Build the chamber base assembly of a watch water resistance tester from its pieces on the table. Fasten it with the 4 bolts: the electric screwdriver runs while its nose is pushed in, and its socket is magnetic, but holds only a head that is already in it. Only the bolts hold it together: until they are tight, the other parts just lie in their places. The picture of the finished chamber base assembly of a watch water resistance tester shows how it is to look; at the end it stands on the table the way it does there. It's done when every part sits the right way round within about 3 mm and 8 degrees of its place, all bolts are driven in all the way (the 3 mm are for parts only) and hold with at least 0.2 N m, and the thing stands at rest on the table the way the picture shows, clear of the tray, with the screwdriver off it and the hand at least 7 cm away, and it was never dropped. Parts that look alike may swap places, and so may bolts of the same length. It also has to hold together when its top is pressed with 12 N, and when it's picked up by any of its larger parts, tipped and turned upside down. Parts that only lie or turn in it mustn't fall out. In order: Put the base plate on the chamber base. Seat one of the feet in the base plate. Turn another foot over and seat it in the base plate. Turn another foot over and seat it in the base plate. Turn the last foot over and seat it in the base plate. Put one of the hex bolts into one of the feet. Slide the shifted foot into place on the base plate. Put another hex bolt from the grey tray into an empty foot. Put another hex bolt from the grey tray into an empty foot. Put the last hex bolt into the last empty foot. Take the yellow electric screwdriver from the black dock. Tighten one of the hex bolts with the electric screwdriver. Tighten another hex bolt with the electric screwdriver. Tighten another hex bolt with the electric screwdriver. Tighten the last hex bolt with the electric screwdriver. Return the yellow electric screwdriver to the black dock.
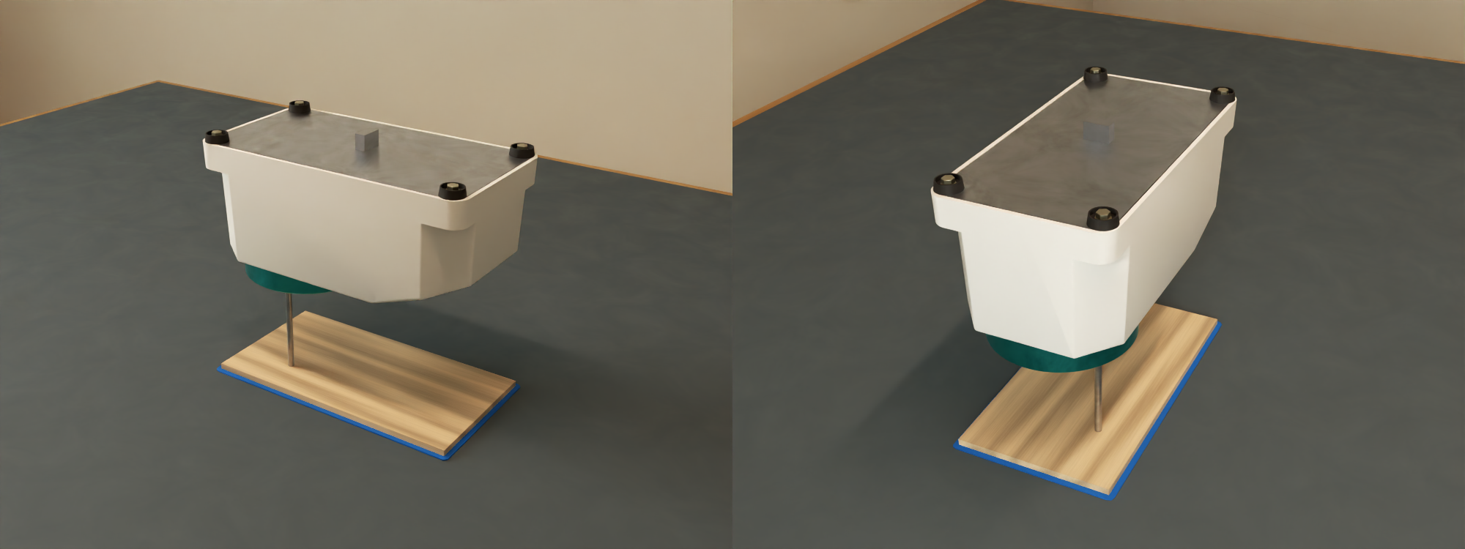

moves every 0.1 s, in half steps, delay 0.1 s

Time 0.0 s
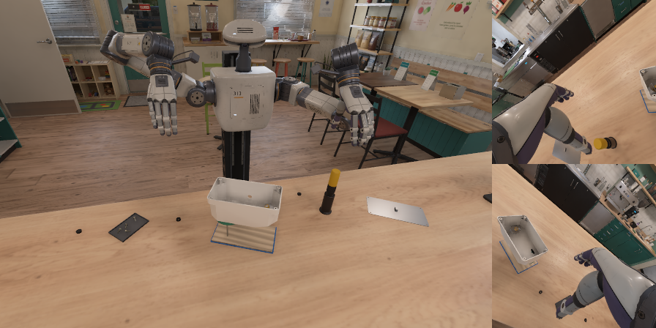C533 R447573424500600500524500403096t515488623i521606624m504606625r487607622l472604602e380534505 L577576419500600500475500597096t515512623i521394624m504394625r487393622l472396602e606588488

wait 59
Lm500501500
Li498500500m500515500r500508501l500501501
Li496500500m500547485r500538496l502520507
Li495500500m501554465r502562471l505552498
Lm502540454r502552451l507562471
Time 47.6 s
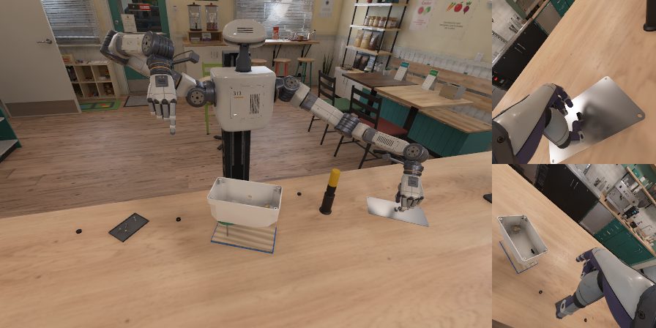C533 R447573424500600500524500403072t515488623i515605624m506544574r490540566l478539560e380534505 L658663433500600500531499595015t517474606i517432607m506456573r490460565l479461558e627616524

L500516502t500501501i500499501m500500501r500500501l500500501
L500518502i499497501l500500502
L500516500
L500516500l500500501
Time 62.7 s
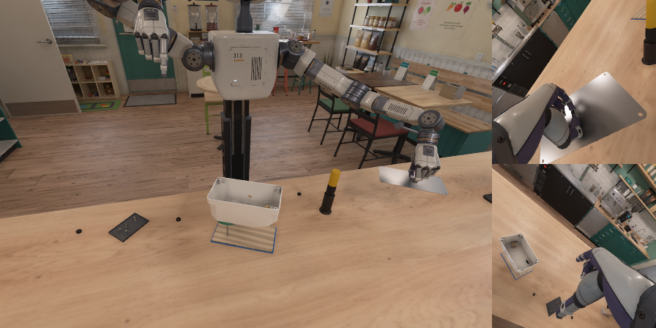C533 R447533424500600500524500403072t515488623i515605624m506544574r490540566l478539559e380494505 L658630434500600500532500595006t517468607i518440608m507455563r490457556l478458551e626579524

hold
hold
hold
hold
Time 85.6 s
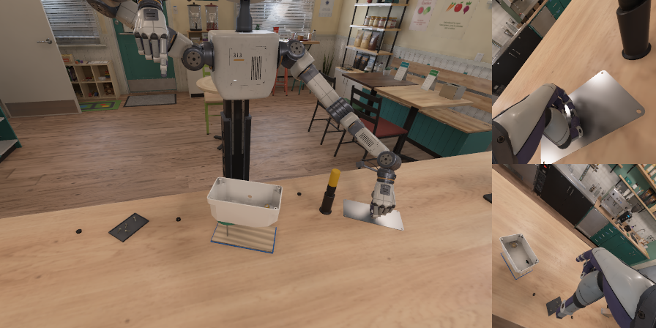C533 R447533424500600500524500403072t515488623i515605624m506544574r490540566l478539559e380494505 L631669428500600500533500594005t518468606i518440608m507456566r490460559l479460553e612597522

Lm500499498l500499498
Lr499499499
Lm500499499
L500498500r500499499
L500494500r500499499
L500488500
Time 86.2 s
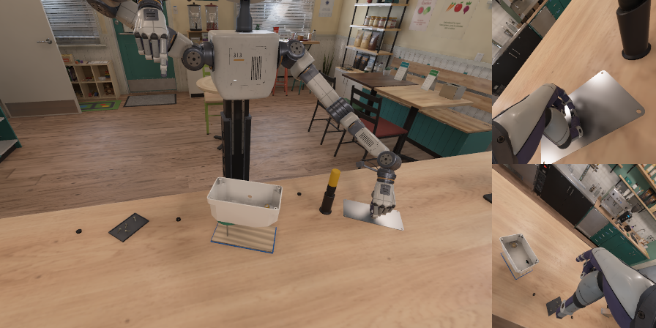C533 R447533424500600500524500403072t515488623i515605624m506544574r490540566l478539559e380494505 L631669428500600500533500594006t518468606i518440609m507455563r490458556l478458551e612597522

L502478500t500494497
L502470500500500500500r500499500
L500464498i502508495
L498464498
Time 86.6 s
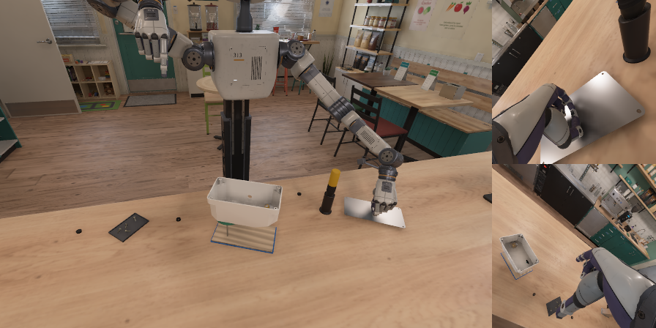C533 R447533424500600500524500403072t515488623i515605624m506544574r490540566l478539559e380494505 L631664428500600500533500594006t518468607i518440609m507455563r490457556l478458551e614596524

L500466500
L500470500
L498474500
L498480500
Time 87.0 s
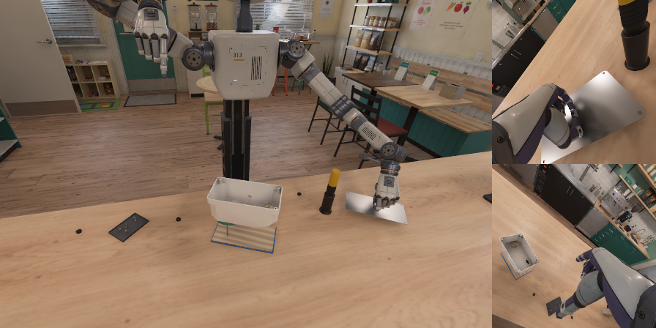C533 R447533424500600500524500403072t515488623i515605624m506544574r490540566l478539559e380494505 L631658428500600500533500594006t518468607i519440609m507455563r490457556l478458551e616594526

L500486500
hold
hold
hold
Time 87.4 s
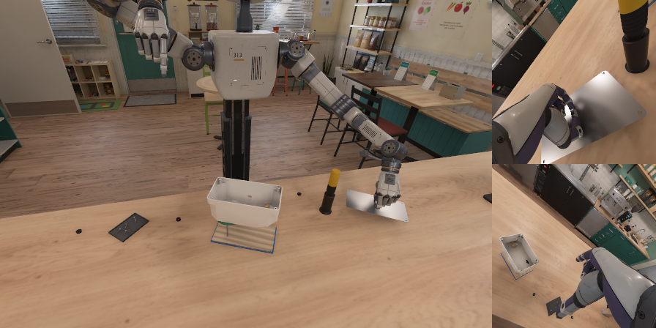C533 R447533424500600500524500403072t515488623i515605624m506544574r490540566l478539559e380494505 L631657428500600500533500594006t518468607i519440609m507455563r490457556l478458551e617594526

hold
hold
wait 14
Lt501494497
hold
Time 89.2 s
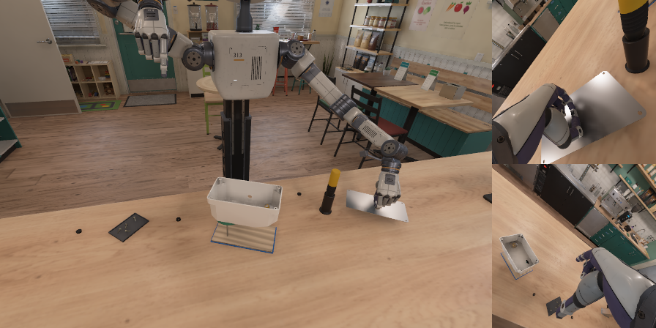C533 R447533424500600500524500403072t515488623i515605624m506544574r490540566l478539560e380494505 L631657428500600500533500594006t518468607i519440609m507455563r490457556l478458551e616594526

hold
hold
Lt500494497
hold
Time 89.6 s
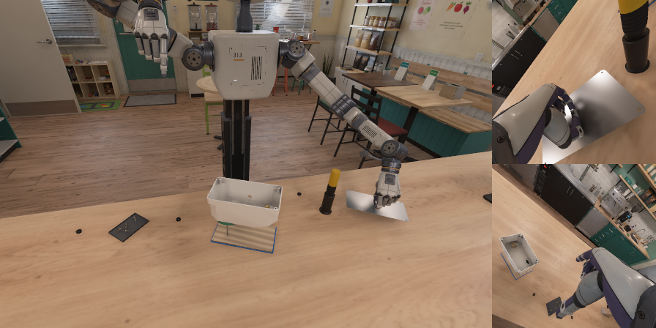C533 R447533424500600500524500403072t515488623i515605624m506544574r490540566l478539559e380494505 L631657428500600500533500594006t519468607i519440608m507455563r490457556l478458551e616594526

hold
hold
hold
hold
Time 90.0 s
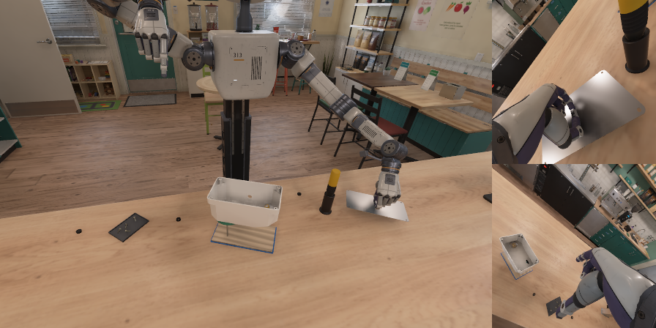C533 R447533424500600500524500403072t515488623i515605624m506544574r490540566l478539559e380494505 L631657428500600500533500594006t519468607i519440608m507455563r490457556l478458551e616594526

hold
hold
hold
hold
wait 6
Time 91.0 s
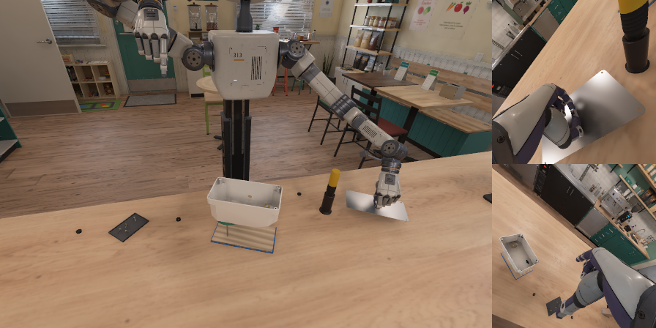C533 R447533424500600500524500403072t515488623i515605624m506544574r490540566l478539559e380494505 L631657428500600500533500594006t519468607i519440608m507455563r490457556l478458551e616594526

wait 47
Lt499494497
hold
hold
Lt500494497
hold
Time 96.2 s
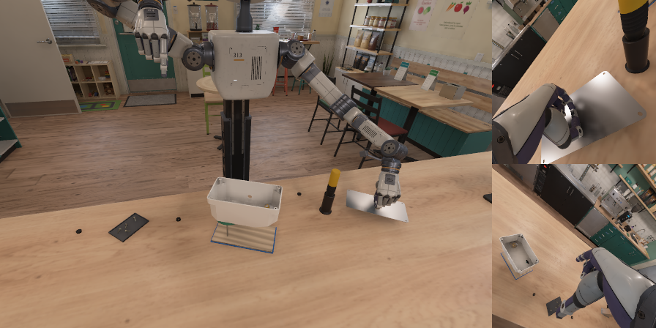C533 R447533424500600500524500403072t515488623i515605624m506544574r490540566l478539559e380494505 L631657428500600500533500594006t518468607i519440609m507455563r490457556l478458551e616594526

hold
hold
hold
hold
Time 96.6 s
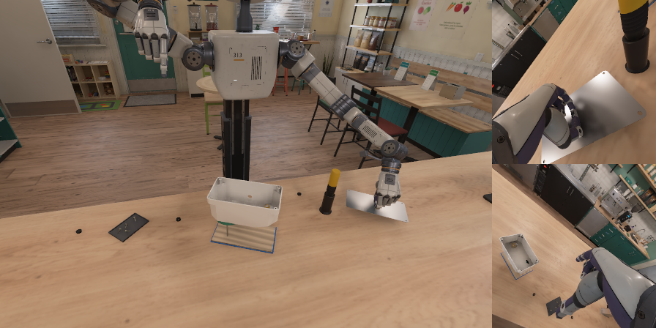C533 R447533424500600500524500403072t515488623i515605624m506544574r490540566l478539559e380494505 L631657428500600500533500594006t518468607i519440609m507455563r490457556l478458551e616594526

hold
hold
hold
hold
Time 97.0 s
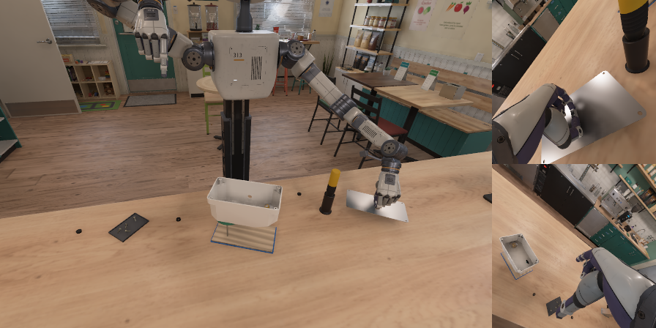C533 R447533424500600500524500403072t515488623i515605624m506544574r490540566l478539559e380494505 L631657428500600500533500594006t518468607i519440609m507455563r490457556l478458551e616594526

hold
hold
Lt501494497
hold
hold
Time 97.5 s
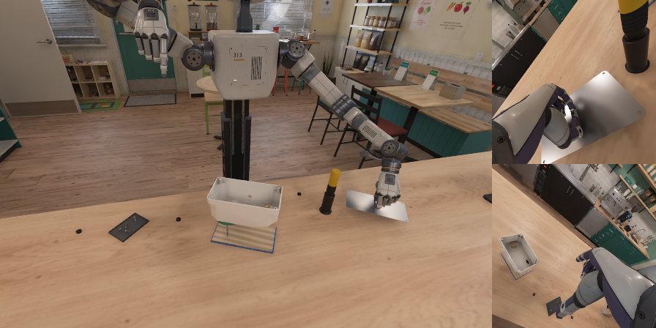C533 R447533424500600500524500403072t515488623i515605624m506544574r490540566l478539559e380494505 L631657428500600500533500594006t518468607i519440608m507455563r490457556l478458551e616594526

hold
hold
hold
hold
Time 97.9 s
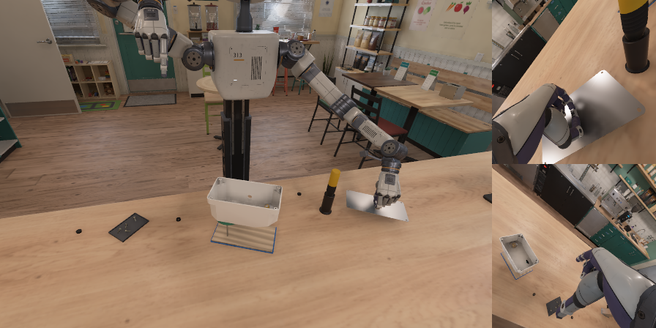C533 R447533424500600500524500403072t515488623i515605624m506544574r490540566l478539559e380494505 L631657428500600500533500594006t519468607i519440608m507455563r490457556l478458551e616594526

hold
hold
hold
hold
hold
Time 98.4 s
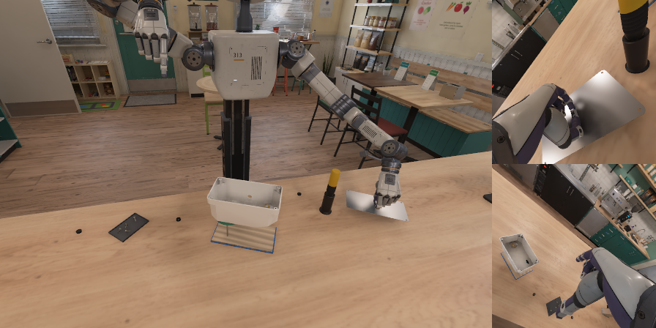C533 R447533424500600500524500403072t515488623i515605624m506544574r490540566l478539559e380494505 L631657428500600500533500594006t519468607i519440608m507455563r490457556l478458551e616594526

hold
hold
hold
hold
hold
hold
hold
hold
hold
hold
hold
hold
hold
Lt500494497
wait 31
L500492500
L500484500
